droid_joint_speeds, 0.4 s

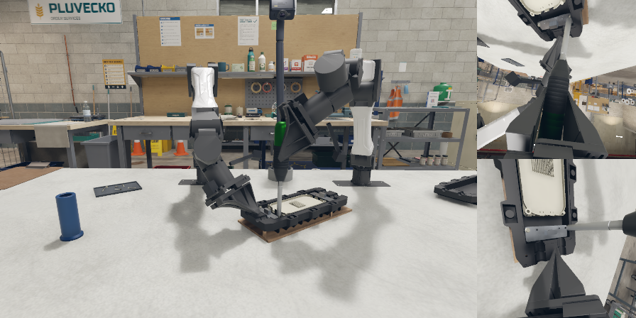R joints 10 20 108 29 61 59, 433 -116 54, 25 53 -81, 60 57 56, 0. L joints 34 28 67 44 49 -37, 437 -60 189, 6 -82 -57, 100 6 1, 35. Camera 1019 -143 312, -97 -3 -22, -3 100 0

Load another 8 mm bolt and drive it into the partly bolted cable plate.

[0.00, 0.00, 0.00, 0.00, 0.00, 0.00, 0.99, 0.00, 0.00, 0.00, 0.00, 0.00, 0.00, 0.66]
